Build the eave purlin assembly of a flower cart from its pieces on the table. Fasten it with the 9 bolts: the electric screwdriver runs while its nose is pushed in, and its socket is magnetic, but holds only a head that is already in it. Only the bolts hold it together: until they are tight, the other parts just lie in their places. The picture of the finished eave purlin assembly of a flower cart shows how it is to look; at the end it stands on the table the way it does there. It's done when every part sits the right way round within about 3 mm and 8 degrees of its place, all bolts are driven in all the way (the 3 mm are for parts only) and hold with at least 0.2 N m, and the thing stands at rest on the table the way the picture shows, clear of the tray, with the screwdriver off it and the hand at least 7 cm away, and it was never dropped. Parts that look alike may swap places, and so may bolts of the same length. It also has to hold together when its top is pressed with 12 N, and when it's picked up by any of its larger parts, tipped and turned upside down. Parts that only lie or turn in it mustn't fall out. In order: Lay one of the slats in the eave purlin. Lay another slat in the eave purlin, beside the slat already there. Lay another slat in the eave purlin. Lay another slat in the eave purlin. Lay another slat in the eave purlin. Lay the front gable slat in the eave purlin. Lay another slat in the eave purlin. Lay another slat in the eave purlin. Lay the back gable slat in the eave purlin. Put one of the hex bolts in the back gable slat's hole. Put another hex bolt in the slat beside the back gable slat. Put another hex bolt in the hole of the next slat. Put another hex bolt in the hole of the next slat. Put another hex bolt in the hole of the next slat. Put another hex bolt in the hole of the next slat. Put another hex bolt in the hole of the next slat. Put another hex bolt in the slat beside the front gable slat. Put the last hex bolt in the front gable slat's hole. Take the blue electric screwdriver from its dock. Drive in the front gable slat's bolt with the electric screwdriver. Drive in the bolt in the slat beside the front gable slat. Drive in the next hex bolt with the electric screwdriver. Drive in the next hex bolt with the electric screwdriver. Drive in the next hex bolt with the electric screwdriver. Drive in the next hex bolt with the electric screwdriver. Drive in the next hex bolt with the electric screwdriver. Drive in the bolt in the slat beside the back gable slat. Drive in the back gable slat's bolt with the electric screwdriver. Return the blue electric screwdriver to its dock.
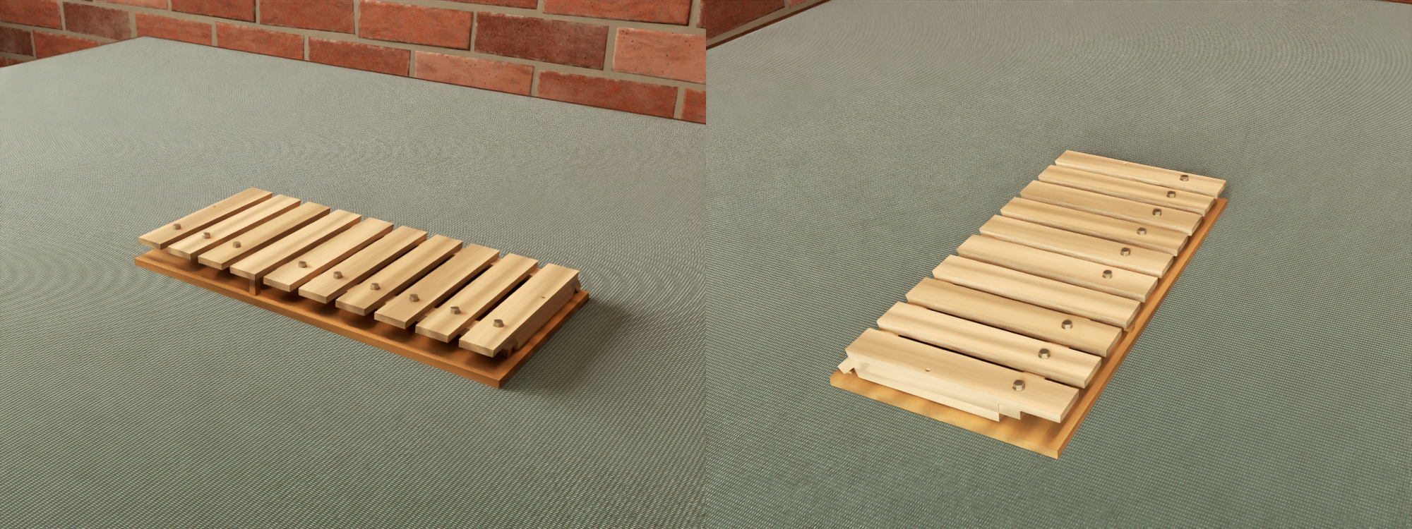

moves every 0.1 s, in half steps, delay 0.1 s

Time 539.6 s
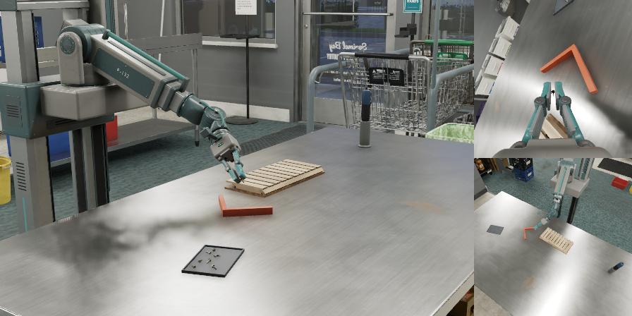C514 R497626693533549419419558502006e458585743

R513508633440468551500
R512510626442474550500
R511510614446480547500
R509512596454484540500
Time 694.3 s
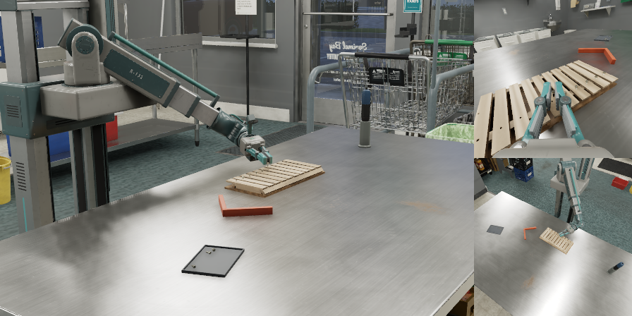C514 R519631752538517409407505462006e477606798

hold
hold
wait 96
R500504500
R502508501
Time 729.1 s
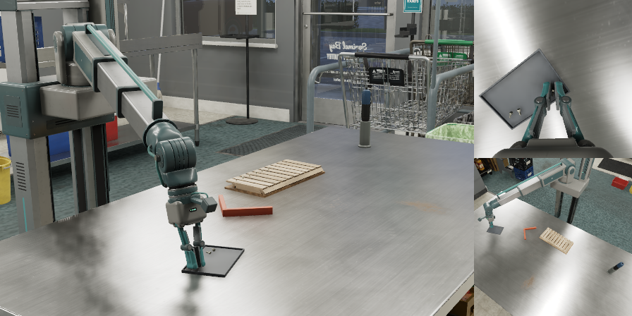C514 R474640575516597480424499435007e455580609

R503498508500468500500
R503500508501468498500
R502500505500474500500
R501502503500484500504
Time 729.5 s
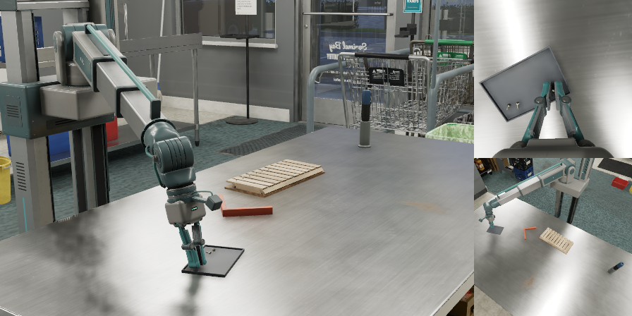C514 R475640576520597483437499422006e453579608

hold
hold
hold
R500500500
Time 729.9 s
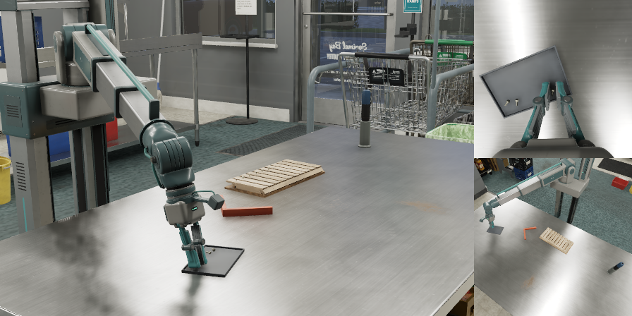C514 R475640576521597484443499418010e453579608

R500500500506506505500
R501500498512514512500
R504500495517520519500
R504502495518524522500
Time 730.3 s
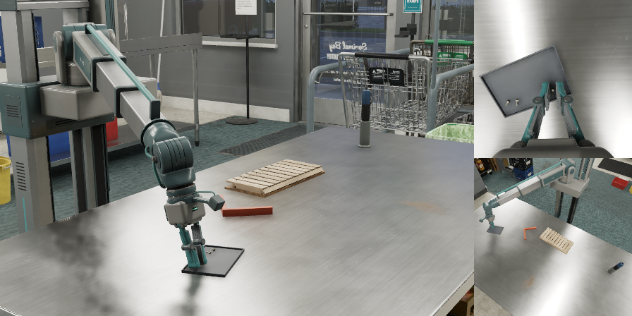C514 R475640577518597486441500420011e454579607

R504502495520524523500
R502504496520524523500
R502504496517520519500
hold
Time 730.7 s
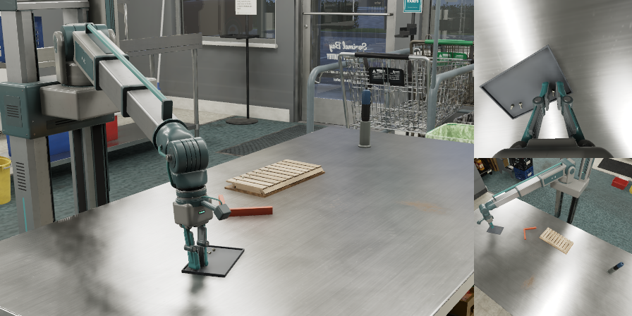C514 R475640576505600495431500428011e462578601

R500504500
hold
hold
R500502500500500500495
R500502500500500500495
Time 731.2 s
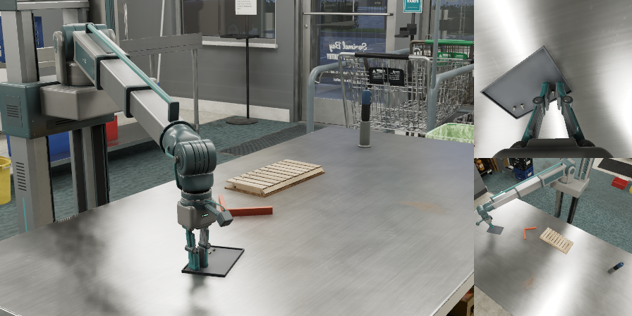C514 R476640576500600500427500432010e465579598

R500502500500500500495
hold
R500502500
hold
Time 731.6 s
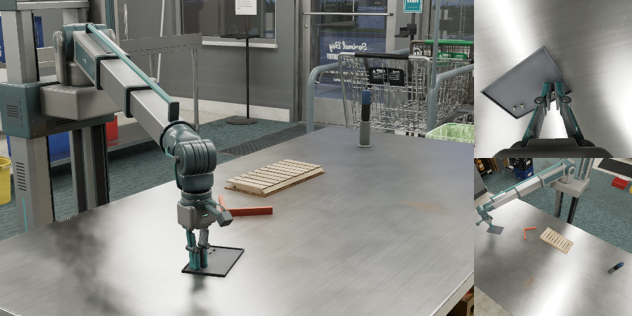C514 R476640576500600500427500432006e465579598

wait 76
R500498500
R500484504500498500500
R501468512498492499500
R508458533495472497500
R515460556489452495500
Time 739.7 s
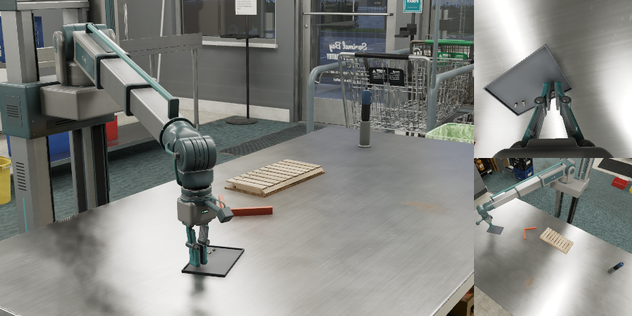C514 R476638577500600499428499430006e465577598

R523470576485432495500
R527478586482422496500
R528482589479418497500
R529486592479416498500
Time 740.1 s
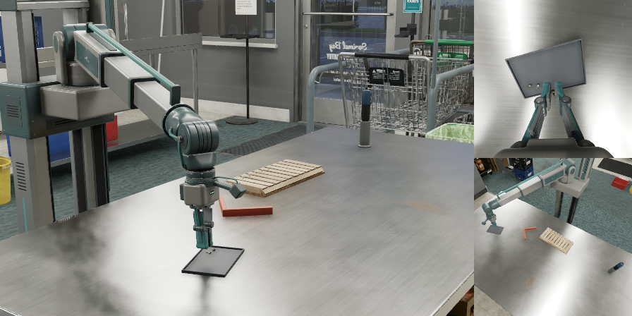C514 R479633588504600492457494410006e465572612

R528488594478416500500
R527488595477416502500
R526490593476416504500
R524490592475418506500
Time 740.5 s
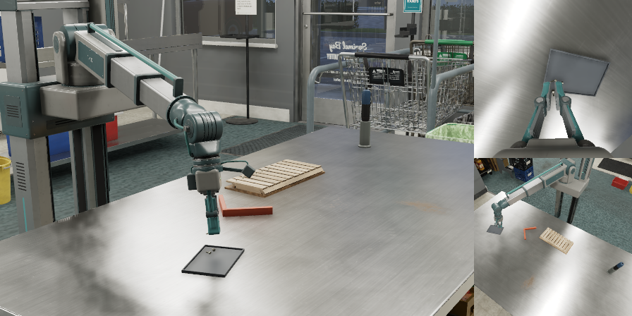C514 R484631603510598482503482402006e465571632

R525492590473418509500
R524494587472418511500
R523494589472418513500
R523492589471420515500
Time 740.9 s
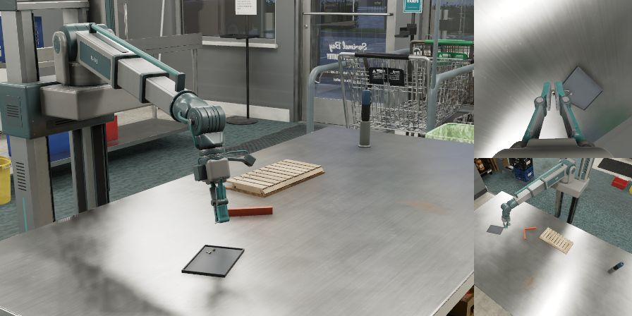C514 R488629618515595474547470417006e465570650

R525492590470420516500
R526494588467422517500
R528494589466422519500
R529496592465424521500
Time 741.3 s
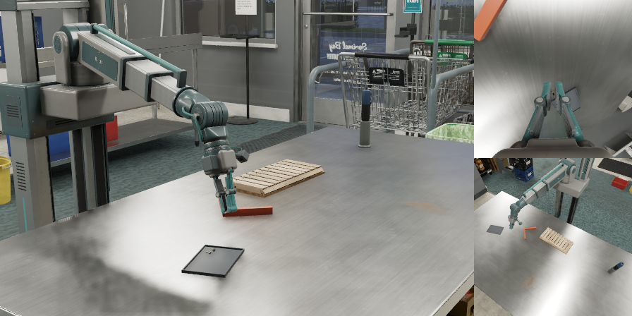C514 R492628632520591465580464451006e465570668

R527494595464424523500
R527494595464426525500
R527494595463426526500
R527494595462428528500
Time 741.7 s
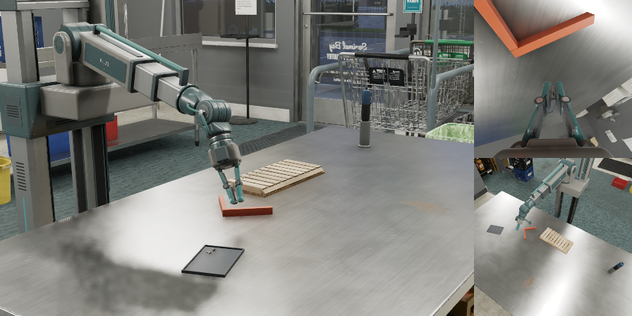C514 R496627647525586456595470496006e465572687

R528496594461428530500
R528496594460430532500
R527496591459432534500
R527498591457434534500
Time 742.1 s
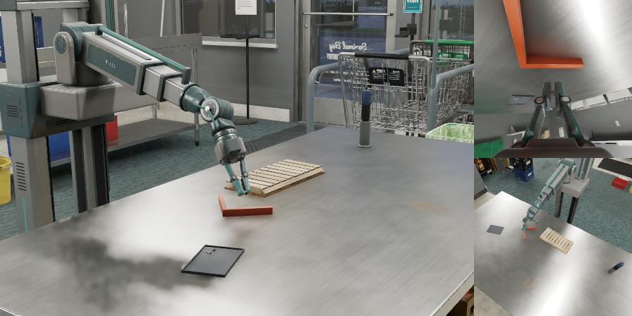C514 R501627662530580449592490539006e465573704

R526496593456434536500
R525498595455436538500
R525498595456438541500
R526498593456440541500
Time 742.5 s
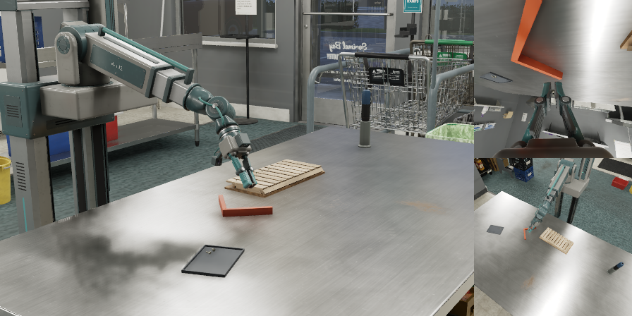C514 R505626677534573441571521567006e465576721

R527502591455440543500
R528502589452442543500
R529502587451444545500
R529500587450446547500
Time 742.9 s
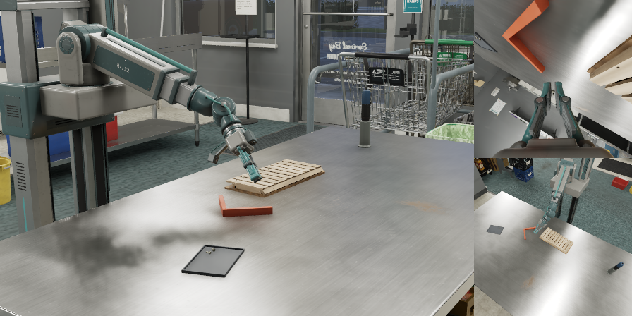C514 R509626692538566435537554576006e466579736

R528498589450448547500
R525500590450450549500
R523502594450452549500
R525502595449452551500
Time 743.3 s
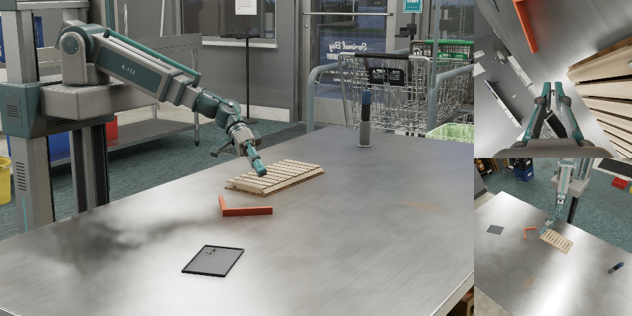C514 R514626706541557429499578562006e468583750

R525502595448454552500
R526502593445456553500
R529504592445460553500
R531504593444462555500
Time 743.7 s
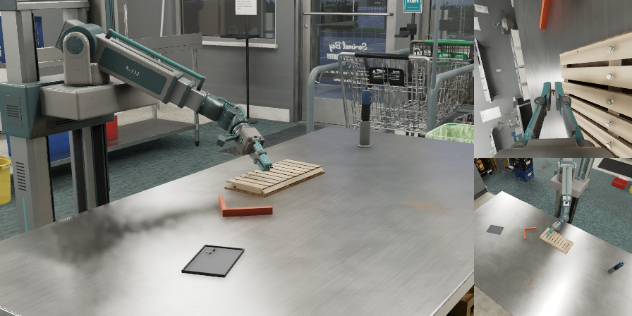C514 R518626721545547424462587532006e470587765

R530504594446464556500
R526502597445466558500
R523504598445468558500
R523506598443470557500
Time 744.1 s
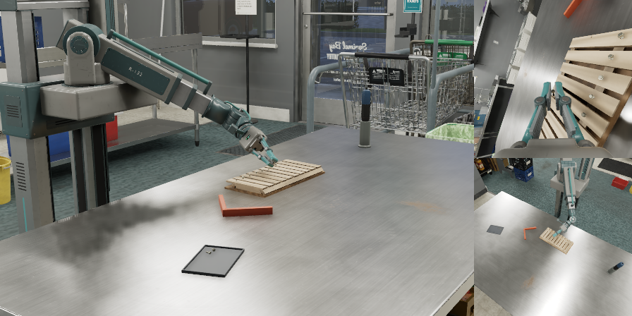C514 R522627737547538420433574496006e473593779

R524510596443472559500
R525512595443474559500
R524510587446478556500
R523510580450482552500
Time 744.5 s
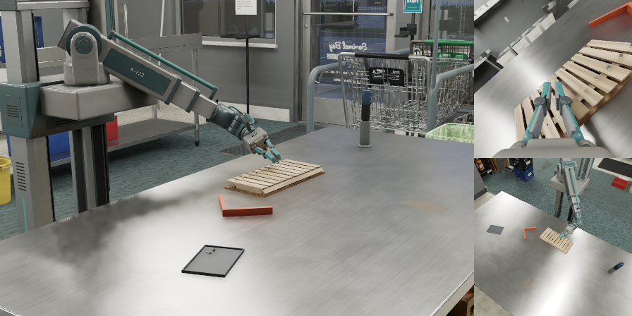C514 R526628752549527417417543465006e477599794

R520510565458486544500
R515512552467490535500
R510512534477492524500
R506512521486496515500
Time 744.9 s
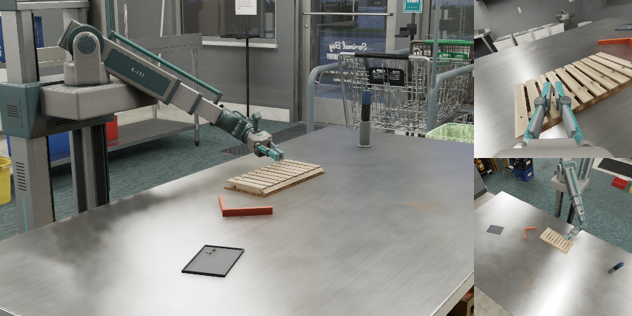C514 R529630763550520415413512452006e480605804

hold
R501506503
hold
hold
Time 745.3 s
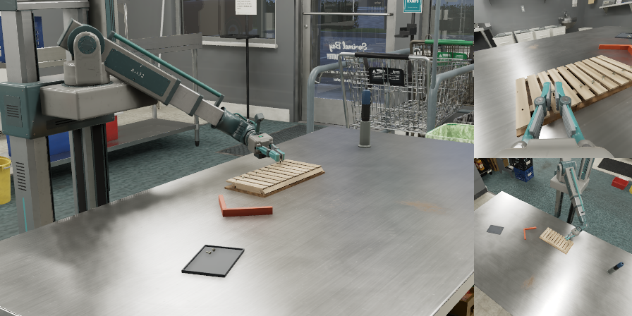C514 R530631765550518415413505450006e481608807

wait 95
R501502498
R503506499
R503508499
R501510498
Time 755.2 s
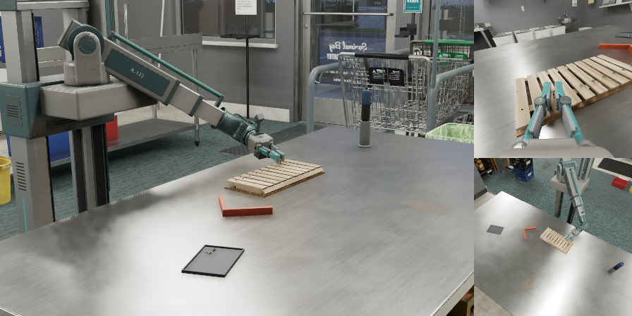C514 R530632765550518415413506450006e481608807

hold
R499506497
R500504500
R500506500
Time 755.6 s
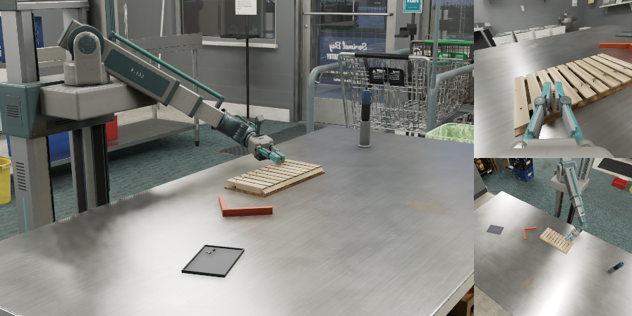C514 R530633764550518415413506450006e481609806

R500506500
R500508500
R500500500
hold
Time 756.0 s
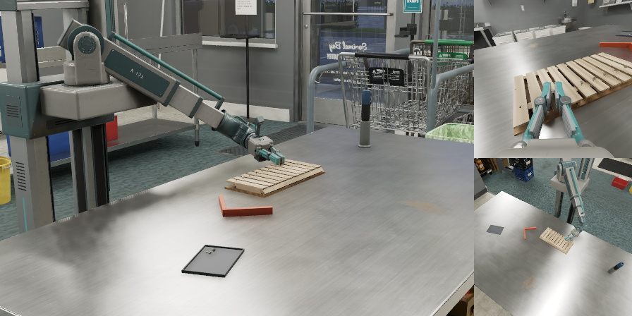C514 R530634764550518415413506450006e481610806

hold
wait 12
R500498500
hold
R502498501
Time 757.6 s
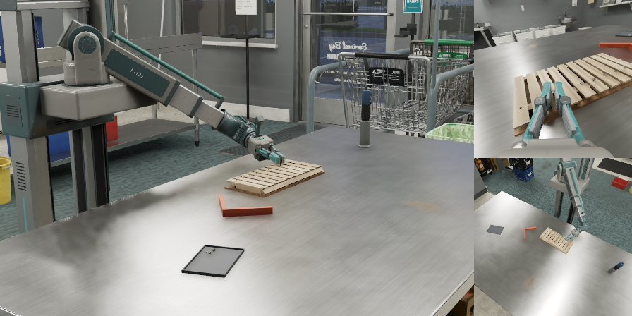C514 R530633764550518415413506450006e481609806

hold
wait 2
R498502499
R499504497
R499506497
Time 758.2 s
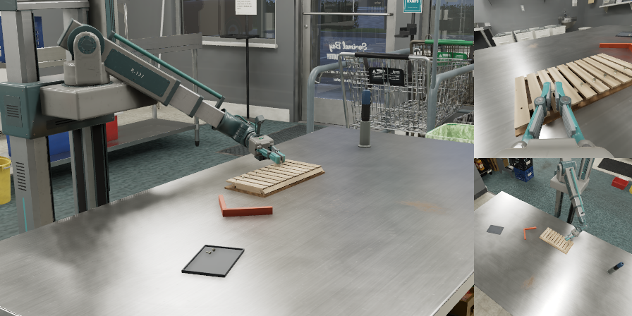C514 R530633764550518415413506450006e481609807

R501506498
hold
hold
hold
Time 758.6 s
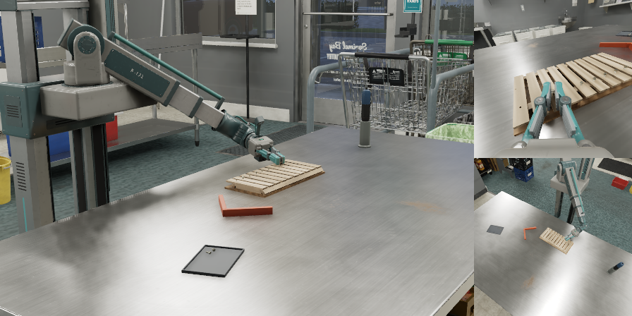C514 R530634764550518415413506450006e481610806

R501502498498500499508
hold
hold
R500500500
hold
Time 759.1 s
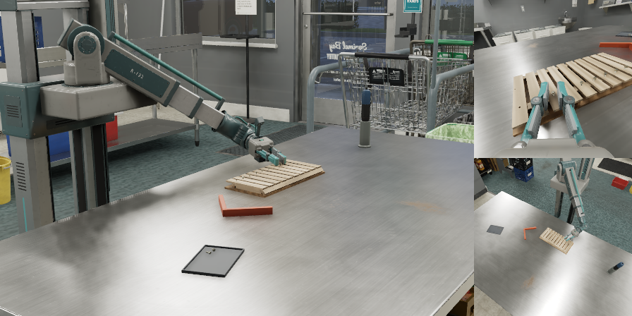C514 R530634764550518415413506450014e481610806

hold
hold
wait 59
R501488498
R501472494502500501500
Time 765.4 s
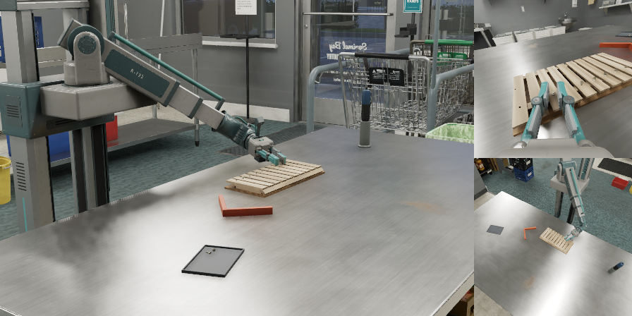C514 R530634764550518415413506450014e481611806

R495460469505500503500
R484456437509502504500
R471462404515502505500
R459468382517504506500
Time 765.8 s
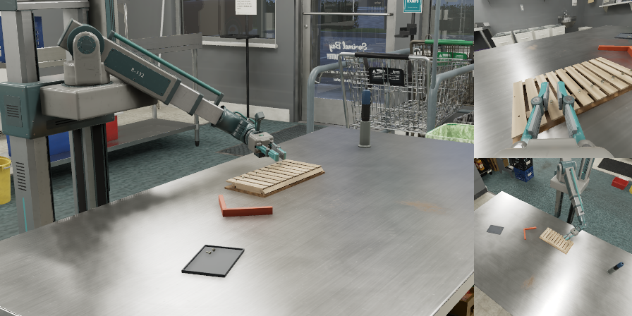C514 R529629760549520415413506451014e480605803

R455476374519504507500
R456482370519504507500
R458486371519504507500
R459490373519506507497
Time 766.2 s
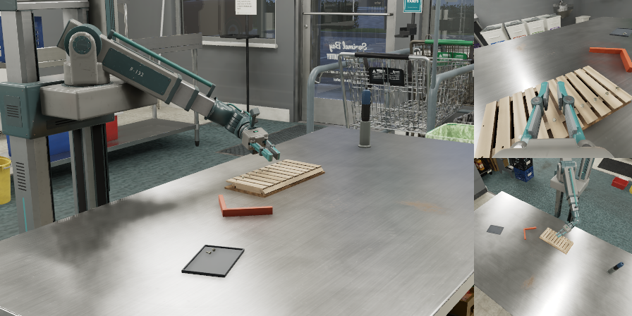C514 R523625741547530417412507453014e475595786

R458494371521506508507
R460496367521506508500
R463496362521506508500
R464496360519506507500
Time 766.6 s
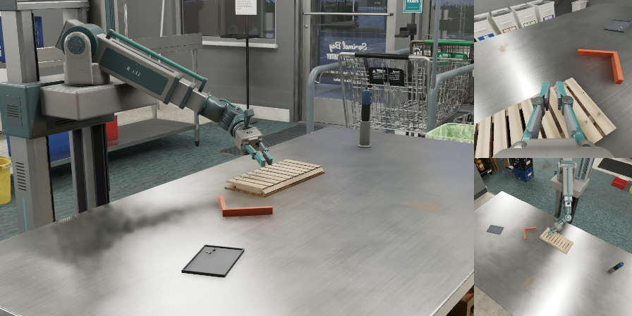C514 R516624720543542420410509457011e470588767

R463494362519508507500
R462492364519508507500
R463492366519508507500
R465494367518508509500
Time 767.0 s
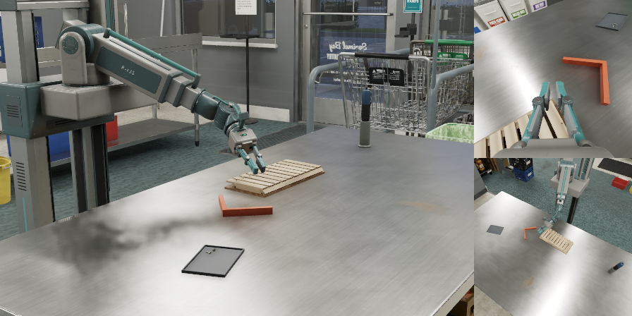C514 R510623697538552423408509461011e467583748

R466494368518508509500
R466494368518508509500
R465496365518508509500
R463500362518508509500
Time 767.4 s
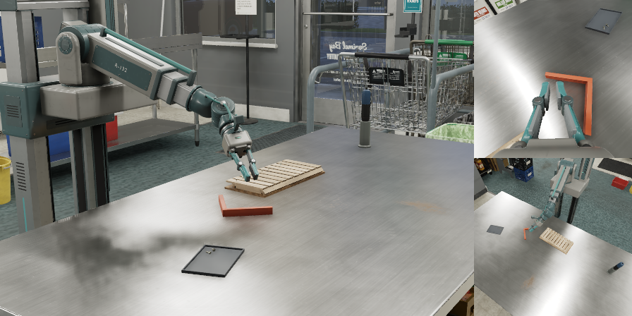C514 R505622676532561428406509466011e466578728

R464504360518508509500
R462506359518508509500
R462510359518508509500
R461514361516510508500
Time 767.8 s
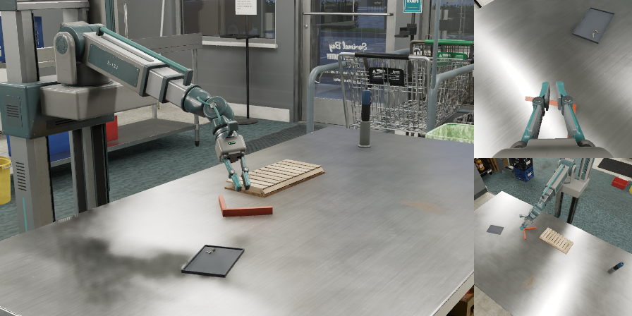C514 R499622654526570434405508471011e465575706

R460514363515510510500
R458514366517510511500
R458512366517508511500
R459514369517510511500
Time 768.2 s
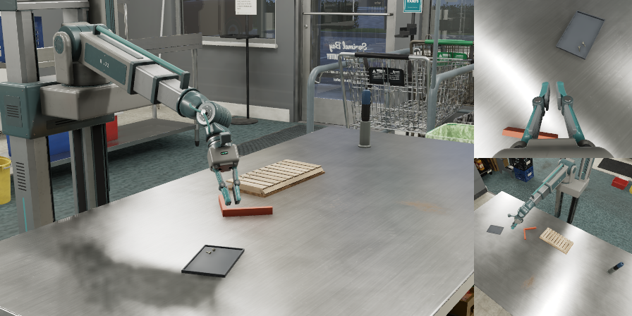C514 R492624631519577439403505477011e465574683

R460518376515510510500
R465520385514508509500
R472520402512506508500
R479518421509506504500
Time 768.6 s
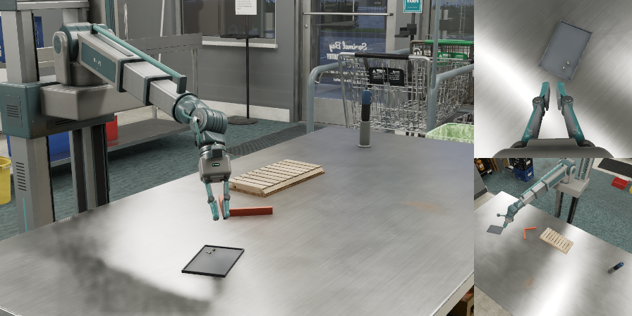C514 R486627611512584446402502482011e465574661

R486516446507504503500
R491514469
hold
hold
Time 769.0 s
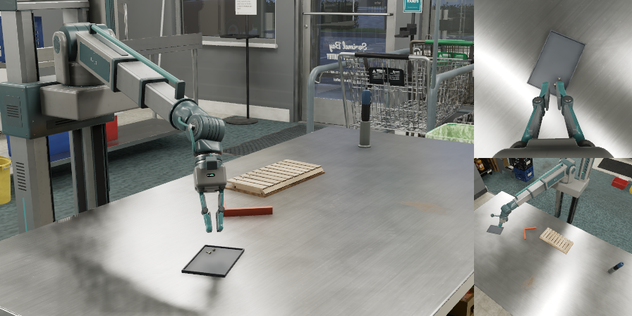C514 R483630600509586450401501484011e465575649

hold
hold
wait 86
R501512494499502502500
R503528488
